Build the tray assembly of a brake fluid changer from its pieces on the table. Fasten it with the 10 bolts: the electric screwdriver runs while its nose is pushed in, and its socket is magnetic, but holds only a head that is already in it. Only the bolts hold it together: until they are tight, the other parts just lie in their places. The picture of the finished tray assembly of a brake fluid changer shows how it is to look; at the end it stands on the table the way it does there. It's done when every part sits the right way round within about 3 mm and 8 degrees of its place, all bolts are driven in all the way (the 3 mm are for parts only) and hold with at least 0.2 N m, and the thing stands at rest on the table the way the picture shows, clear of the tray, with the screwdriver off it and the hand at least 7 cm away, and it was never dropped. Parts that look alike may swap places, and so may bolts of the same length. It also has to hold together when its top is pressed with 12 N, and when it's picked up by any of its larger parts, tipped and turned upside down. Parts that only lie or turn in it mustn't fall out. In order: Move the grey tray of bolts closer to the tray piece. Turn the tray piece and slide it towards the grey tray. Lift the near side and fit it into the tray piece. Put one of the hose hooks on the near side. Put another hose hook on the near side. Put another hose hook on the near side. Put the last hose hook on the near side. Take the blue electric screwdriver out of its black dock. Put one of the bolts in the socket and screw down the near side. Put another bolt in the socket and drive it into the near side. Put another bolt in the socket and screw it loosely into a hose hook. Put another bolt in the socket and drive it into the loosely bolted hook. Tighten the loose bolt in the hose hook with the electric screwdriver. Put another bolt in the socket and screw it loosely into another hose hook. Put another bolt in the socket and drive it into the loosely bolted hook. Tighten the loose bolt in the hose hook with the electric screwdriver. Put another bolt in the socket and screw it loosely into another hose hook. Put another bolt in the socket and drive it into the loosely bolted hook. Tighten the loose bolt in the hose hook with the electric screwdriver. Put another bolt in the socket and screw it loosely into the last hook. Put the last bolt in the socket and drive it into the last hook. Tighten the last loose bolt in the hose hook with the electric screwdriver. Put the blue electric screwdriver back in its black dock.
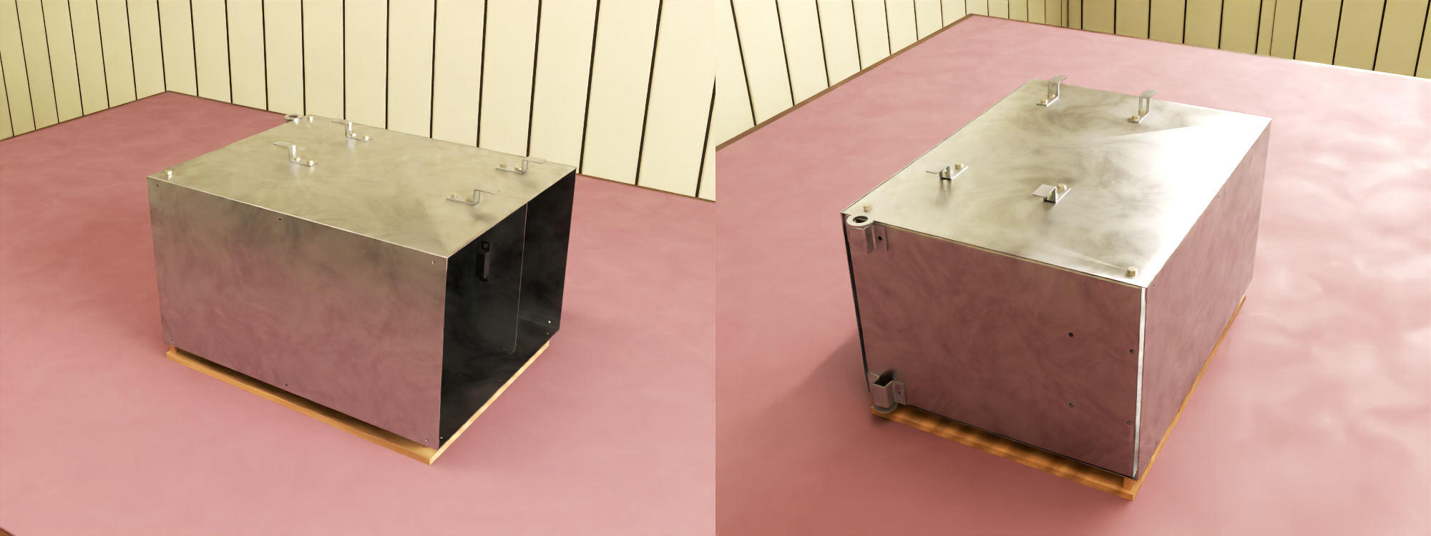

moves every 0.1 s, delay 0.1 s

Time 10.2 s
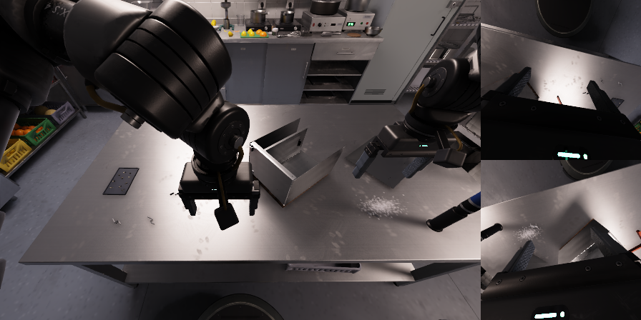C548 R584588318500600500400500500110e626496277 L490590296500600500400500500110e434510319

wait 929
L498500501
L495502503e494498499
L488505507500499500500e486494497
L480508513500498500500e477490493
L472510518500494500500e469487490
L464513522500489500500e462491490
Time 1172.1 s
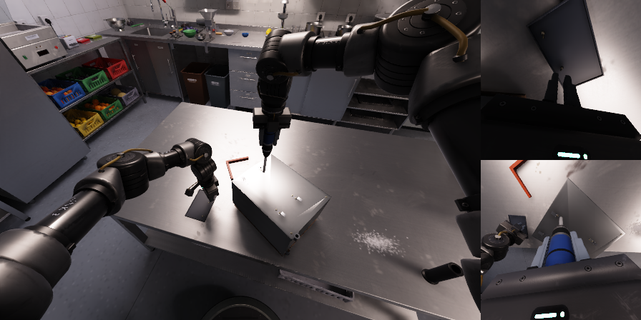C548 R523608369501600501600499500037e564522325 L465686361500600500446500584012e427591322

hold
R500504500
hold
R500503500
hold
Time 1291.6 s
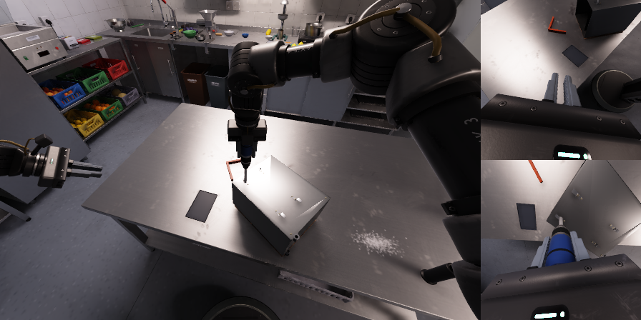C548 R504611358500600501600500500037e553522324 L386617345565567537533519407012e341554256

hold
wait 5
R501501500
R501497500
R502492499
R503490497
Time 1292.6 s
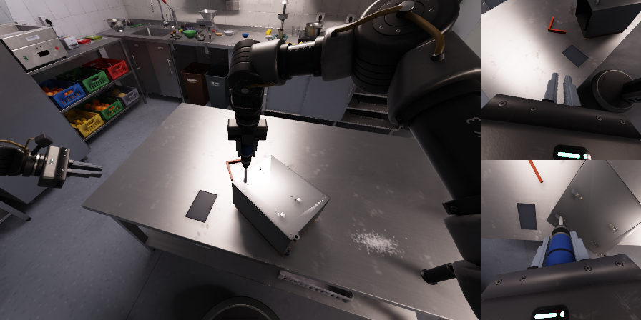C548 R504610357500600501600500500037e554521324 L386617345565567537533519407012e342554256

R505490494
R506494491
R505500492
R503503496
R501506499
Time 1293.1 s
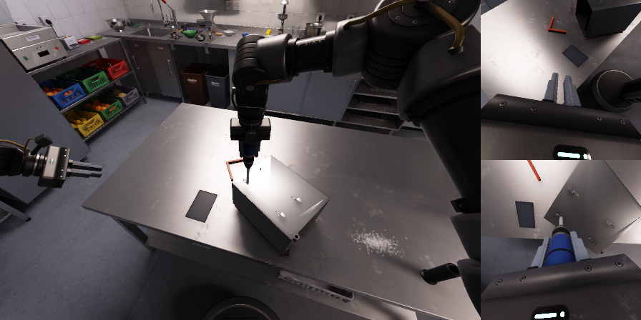C548 R506608355500600501600500500037e557519323 L386617345565567537533519407012e341554256

R500505500
R500503500
R500504500
R501504500
R500504500
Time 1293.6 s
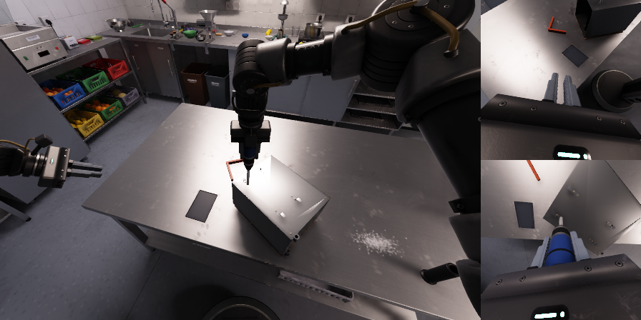C548 R506610355500600501600500500037e557521324 L386617345565567537533519407012e341554256

hold
R500503500
R500503500
hold
hold
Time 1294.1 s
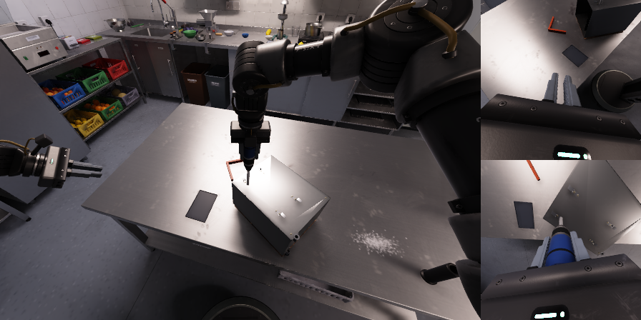C548 R506611355501600501600499500037e557521324 L386617345565567537533519407012e342554256

R500504500
R500504500
hold
R500504499500500500500
hold
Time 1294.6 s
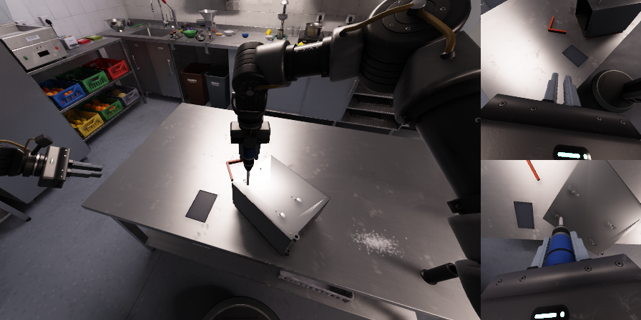C548 R506611355501600501600499500037e557521324 L386617345565567537533519407012e342554256

R501504500
hold
hold
hold
hold
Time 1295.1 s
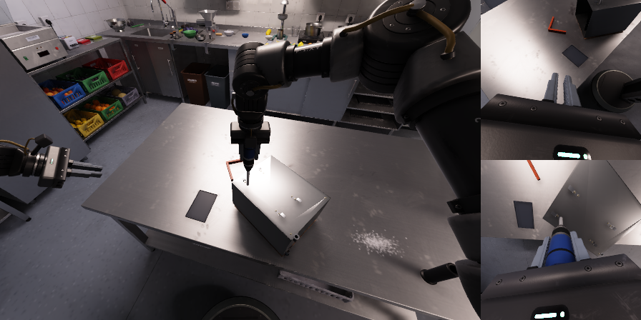C548 R506611355500600501600500501037e557521324 L386617345565567537533519407012e341554256

hold
hold
hold
hold
hold
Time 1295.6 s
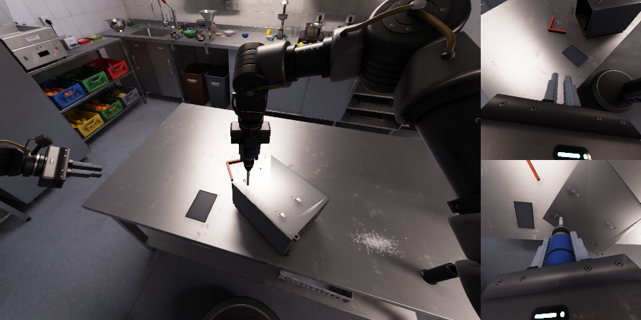C548 R506611355500600501600500500037e557521324 L386617345565567537533519407012e341554256

hold
hold
hold
hold
hold
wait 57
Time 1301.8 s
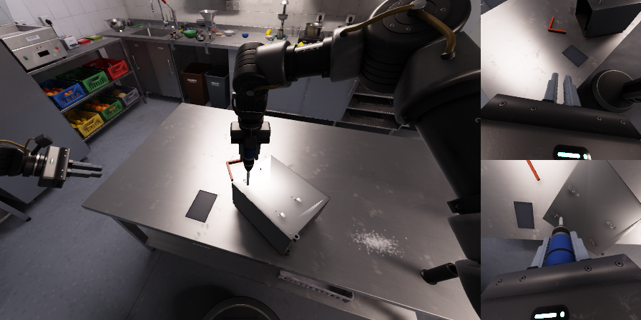C548 R506611355500600501600500500037e557521324 L386617345565567537533519407012e341554256

hold
hold
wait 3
R500501500
R500498500
R500493500
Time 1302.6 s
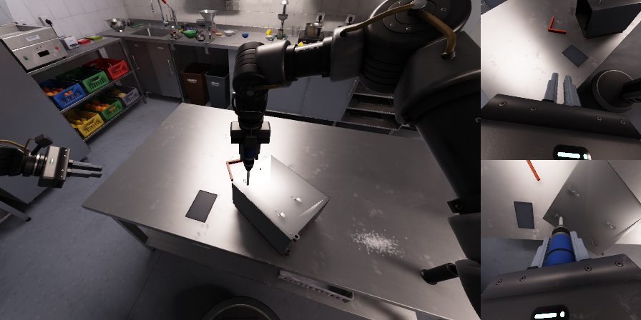C548 R506611355500600501600500500037e557521324 L386617345565567537533519407012e341554256

R500486500
R500474500
R500467499
R500467498
R501472499
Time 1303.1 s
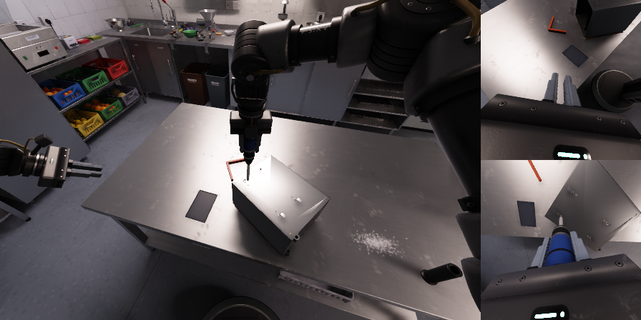C548 R506599355500600501600500500037e557514321 L386617345565567537533519407012e341554256

R500480501
R500487501
R500493500
hold
hold
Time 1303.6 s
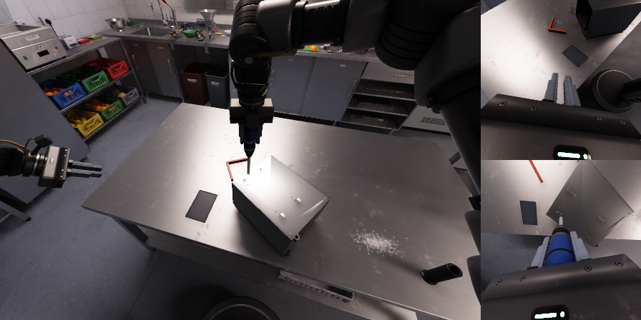C548 R506593355500600501600500500037e557511319 L386617345565567537533519407012e342554256

hold
hold
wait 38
R502498499 L502500501500501500500 B500500494
R508498499500502500500 L508500506500502500500 B500500482
R519499499500504500500 L518500515500504500500 B500500466
